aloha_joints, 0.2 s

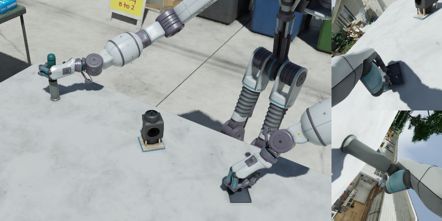R joints 38 34 -25 56 -74 -30 30, 864 -651 150, 41 -91 0, 91 41 6, 0, tips 47 73 130, 29 46 86, 7 46 85. L joints 77 66 -113 102 28 -23 59, 575 353 16, 0 0 -100, -93 36 1, 4, tips 24 -41 133, 27 -75 135, 9 -54 93. Torso joints 564. Base. Camera 1482 913 1112, -54 -59 -60, -76 64 5
[1.349, 1.144, -1.977, 1.786, 0.486, -0.399, 1.033, 0.03, 0.024, -0.041, 0.133, 0.027, -0.075, 0.135, 0.009, -0.054, 0.093, 0.662, 0.585, -0.431, 0.973, -1.284, -0.529, 0.518, 0.00, 0.047, 0.073, 0.130, 0.029, 0.046, 0.086, 0.007, 0.046, 0.085, 0.564, 0.000, 0.000, 0.000]

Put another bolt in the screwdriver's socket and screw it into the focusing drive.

[1.327, 1.135, -1.965, 1.768, 0.468, -0.392, 1.047, 0.03, 0.024, -0.041, 0.133, 0.027, -0.075, 0.135, 0.009, -0.055, 0.093, 0.660, 0.588, -0.432, 0.976, -1.285, -0.526, 0.522, 0.00, 0.047, 0.077, 0.128, 0.030, 0.054, 0.072, 0.008, 0.053, 0.071, 0.564, 0.000, 0.000, 0.000]
